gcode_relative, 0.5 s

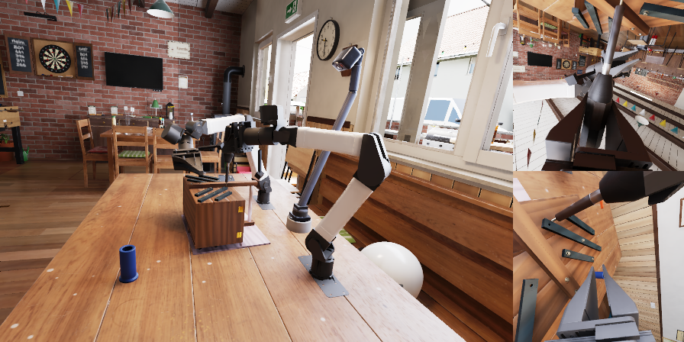R 399 0 241, -3 90 -44, 12 44 89, 14. L 311 8 320, 67 -73 -15, 74 68 0, 34. Camera 474 923 483, -28 -93 -24, -96 27 7

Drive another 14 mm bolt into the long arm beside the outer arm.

T1 G91 G1 X0.0 Y0.0 Z0.0 A0.0 B0.0 C0.0 S14.8
T2 G91 G1 X1.5 Y-2.1 Z-2.3 A0.2 B0.1 C0.0 S22.7
